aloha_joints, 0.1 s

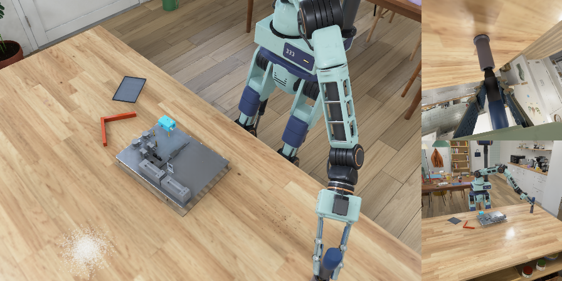R joints -42 69 17 81 36 -41 -36, 575 567 895, 76 44 -48, -50 86 0, 29. Torso joints 428. Base. Camera 1014 630 1765, -45 -48 -75, -72 69 0
[-0.725, 1.204, 0.303, 1.420, 0.637, -0.716, -0.632, 0.21, 0.428, 0.000, 0.000, 0.000]

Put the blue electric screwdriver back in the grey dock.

[-0.726, 1.214, 0.303, 1.415, 0.629, -0.720, -0.626, 0.00, 0.428, 0.000, 0.000, 0.000]
